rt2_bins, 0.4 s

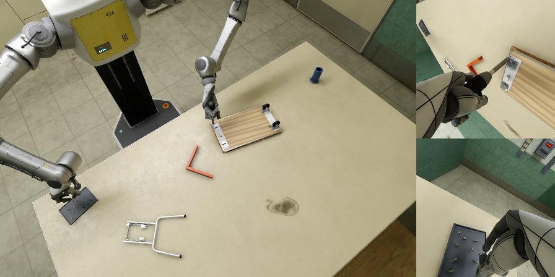R 509 -495 815, 9 2 -100, -13 -99 -4, 0, tips 18 40 122, 19 62 124, 7 47 80, -11 44 72. L 597 257 909, 92 25 -31, -7 87 49, 0, tips 25 -81 121, 25 -84 102, 6 -56 88, -12 -43 80. Base. Camera 1122 -135 1894, -41 23 -88, 57 82 -5

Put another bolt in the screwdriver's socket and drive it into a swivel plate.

0 128 128 128 128 128 128 255 128 128 128 128 128 128 128 128 128 128 128 128 128 128 127 128 128 128 255 128 128 128 128 128 128 128 128 128 128 128 128 128 128 128
